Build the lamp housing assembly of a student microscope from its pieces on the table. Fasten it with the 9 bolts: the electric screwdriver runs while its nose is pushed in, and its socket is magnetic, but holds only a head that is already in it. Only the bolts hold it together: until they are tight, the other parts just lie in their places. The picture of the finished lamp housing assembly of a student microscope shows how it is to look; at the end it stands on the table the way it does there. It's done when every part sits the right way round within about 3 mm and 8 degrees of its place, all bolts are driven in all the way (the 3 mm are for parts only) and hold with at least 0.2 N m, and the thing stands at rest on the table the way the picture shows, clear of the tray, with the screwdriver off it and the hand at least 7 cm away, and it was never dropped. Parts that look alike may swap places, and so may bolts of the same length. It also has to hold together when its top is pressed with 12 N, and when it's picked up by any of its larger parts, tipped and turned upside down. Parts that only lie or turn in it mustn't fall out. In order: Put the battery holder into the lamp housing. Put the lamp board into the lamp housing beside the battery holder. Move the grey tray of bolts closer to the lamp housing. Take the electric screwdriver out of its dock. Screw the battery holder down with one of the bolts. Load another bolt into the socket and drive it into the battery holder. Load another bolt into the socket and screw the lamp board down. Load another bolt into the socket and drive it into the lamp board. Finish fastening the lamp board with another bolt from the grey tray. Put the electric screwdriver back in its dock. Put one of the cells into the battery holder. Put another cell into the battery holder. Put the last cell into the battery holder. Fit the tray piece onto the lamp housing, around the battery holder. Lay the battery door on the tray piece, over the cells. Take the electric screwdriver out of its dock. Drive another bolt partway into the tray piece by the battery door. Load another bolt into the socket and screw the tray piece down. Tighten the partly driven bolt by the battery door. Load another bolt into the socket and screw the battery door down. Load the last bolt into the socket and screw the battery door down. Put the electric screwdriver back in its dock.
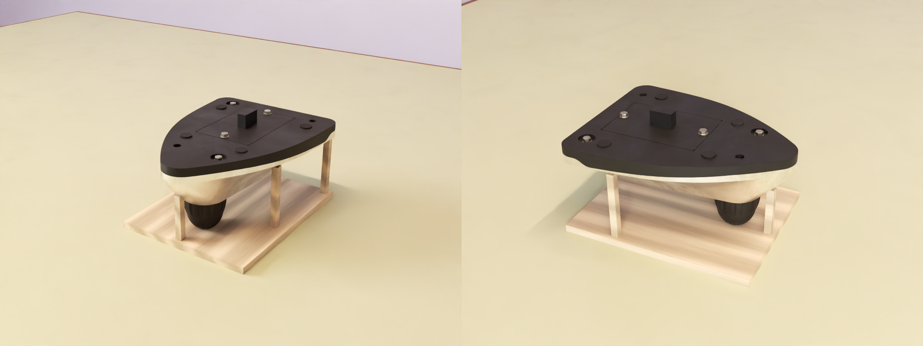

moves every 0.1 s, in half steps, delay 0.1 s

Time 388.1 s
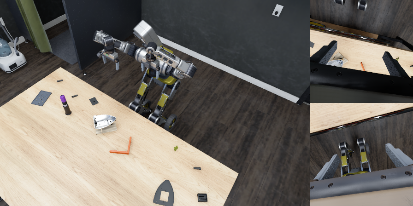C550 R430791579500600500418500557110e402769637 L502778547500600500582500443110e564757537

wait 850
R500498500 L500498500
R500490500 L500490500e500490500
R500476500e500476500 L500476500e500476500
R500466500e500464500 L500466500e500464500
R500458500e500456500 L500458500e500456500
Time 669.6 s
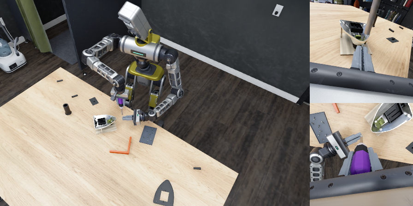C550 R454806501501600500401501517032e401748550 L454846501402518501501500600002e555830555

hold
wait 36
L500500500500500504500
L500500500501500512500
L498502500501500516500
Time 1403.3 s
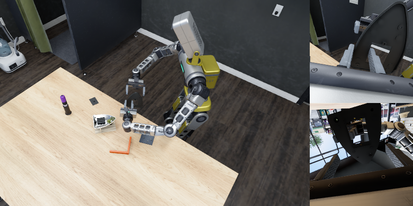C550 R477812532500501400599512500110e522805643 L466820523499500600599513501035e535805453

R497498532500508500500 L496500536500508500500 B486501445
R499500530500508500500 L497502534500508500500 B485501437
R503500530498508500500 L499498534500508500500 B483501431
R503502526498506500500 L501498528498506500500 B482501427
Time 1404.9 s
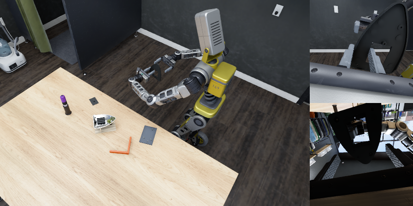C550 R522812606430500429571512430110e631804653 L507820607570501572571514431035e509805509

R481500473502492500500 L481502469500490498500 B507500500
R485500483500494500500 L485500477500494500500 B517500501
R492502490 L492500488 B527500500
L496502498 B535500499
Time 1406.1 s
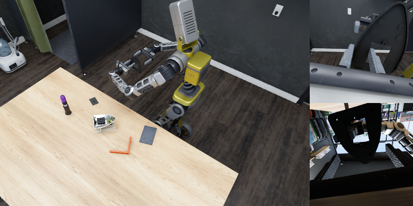C550 R477812629434501424575513435110e584805681 L462820629566500575575514435035e467805530

B563500500
B560500500
B555500500
L502500500500498500500 B549500500
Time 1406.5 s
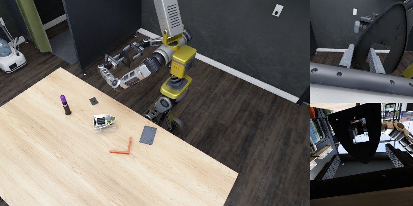C550 R454812645434501424575513435110e561805697 L439820646566500575575514435035e444805547

B541500500
B533500500
B525500500
L500498498 B516500500
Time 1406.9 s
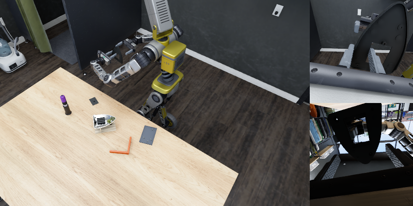C550 R438812656434501424575513435110e545805708 L424820657565500576575514435035e429805557

hold
R500498496 B500500503
R498498494 L500498494 B500500508
R494500490500498500500 L494500488500496500500 B501500514
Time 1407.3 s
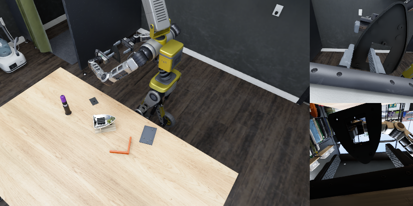C550 R435812658435501424575513435110e541805710 L420820658565500576575514436035e425805559

R489502486500496500500 L489500484 B502500521
R491500482500494500500 L489500480500496500500 B502500527
R491500482500494500500 L491500480500494500500 B503500532
R491502484500494500500 L491500480500494498500 B503500537
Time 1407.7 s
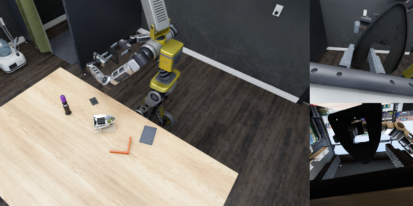C550 R429812650442500419581513442110e531806710 L415820649558500581581514442035e428805550

R491502484 L493500480500496498500 B503500542
R493500484500496500500 L495500480500496500500 B503500547
R495498484500496500500 L495498482500496500500 B504500552
R495500484500496500500 L493500482500496500500 B504500557
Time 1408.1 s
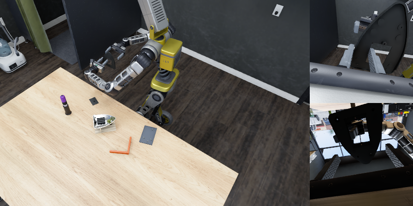C550 R421812634456500410589513456110e513807709 L407820631544500590589513457035e436805534

R495502484500496498500 L495500482500496500500 B504500561
R497500484500496498500 L499500482502496500500 B504501565
R499498484500496500500 L499500484502496500500 B504501569
R499500486500496502500 L499500486500496500500 B505500572
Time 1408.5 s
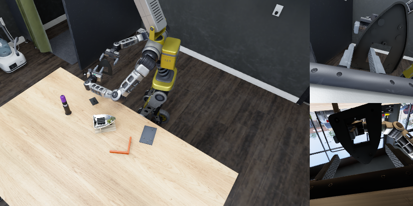C550 R415812615474500404596512474110e488807703 L402820609526500597596513474035e450805516

R500500490 L501500488 B505500575
R500500492502498500500 L502500490500498500500 B505500577
R502500490502496500500 L502500490 B505501579
R502500492 L502500492500498500500 B506501581
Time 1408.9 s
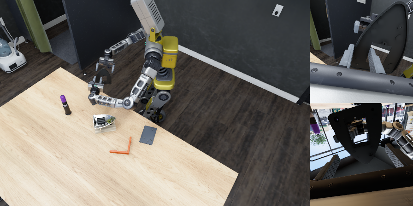C550 R414812584502501400599513502110e462807691 L403820575497500600599514502035e472804500

R502500494 L502500492 B506500583
R502500496 L502498494500498500500 B506500583
R502500498500498500500 L502498498 B505500583
L502500498 B505501584
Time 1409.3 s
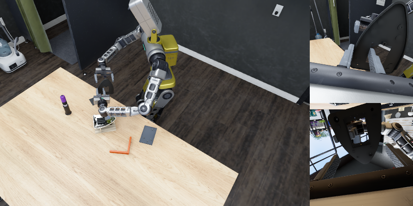C550 R420812556528501404595513528110e439807672 L412820544471501596595514529035e498804490

R500498498 B506501584
B506500582
R498500502 L498500502 B505500581
R498500504500502500500 L498500504 B505500579
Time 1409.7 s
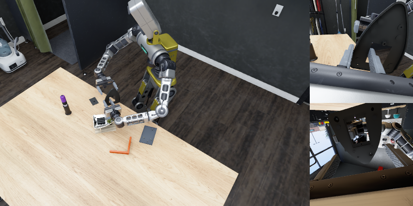C550 R433812532553501415584513553110e421807648 L428820518447501585584514552035e526804488

R498500504 L496500504 B505501577
R496502504500502500500 L494500504502502500500 B505501575
R494500504 L494498504 B505500572
R492500506500502500500 L492500506500502500500 B505500569
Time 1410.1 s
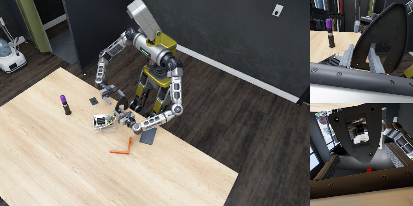C550 R449812513571501429570513570110e410807624 L448820499429500570570514571035e550804493

R490500506500504500500 L488500508500504500500 B504500565
R492500506 L488500506 B504500561
R490500506500504500500 L488500506500502500500 B504500557
R488500506e492494510 L486500505500504500500 B504500553
